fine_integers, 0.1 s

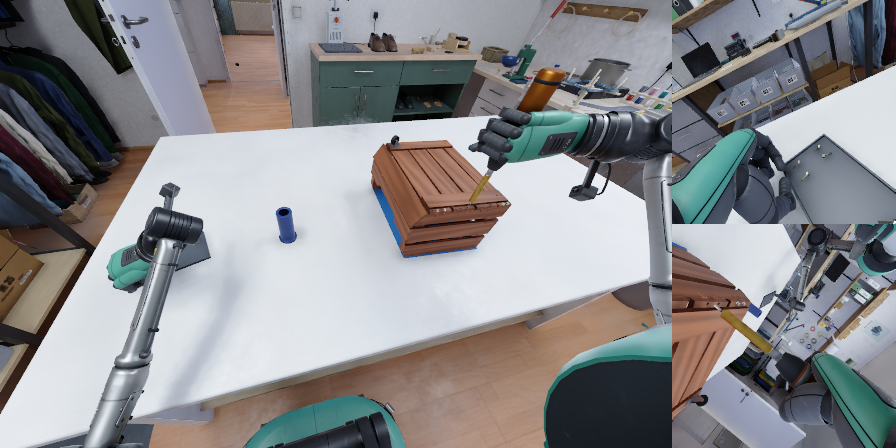R 496 -377 1063, 96 27 -12, -29 95 -14, 0, tips 34 64 102, 20 39 66, 5 37 66, -10 34 62, -22 32 59. L 505 299 784, 21 14 -97, 11 -99 -12, 1, tips 17 -35 107, 18 -59 108, 7 -44 74, -10 -40 66, -21 -39 59. Base. Head -14 37. Camera 162 -21 1243, 65 -19 -74, -23 -97 4
49647,-37697,106313,-3503,16559,994,0,3446,6447,10220,1997,3886,6624,525,3750,6632,-955,3374,6169,-2194,3206,5907,50508,29882,78404,-29897,-1457,-3331,100,1718,-3538,10678,1815,-5903,10812,651,-4373,7403,-993,-4040,6574,-2120,-3890,5930,0,0,0,-2395,6519

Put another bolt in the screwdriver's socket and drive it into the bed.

49753,-37833,106102,-3474,16598,962,0,3412,6489,10218,2087,4656,5662,482,4745,5923,-1057,4374,5469,-2174,4011,4800,50493,29895,78409,-29898,-1458,-3334,89,1721,-3543,10678,1802,-5883,10798,645,-4344,7378,-996,-4047,6550,-2070,-3904,5899,0,6,0,-2391,6514
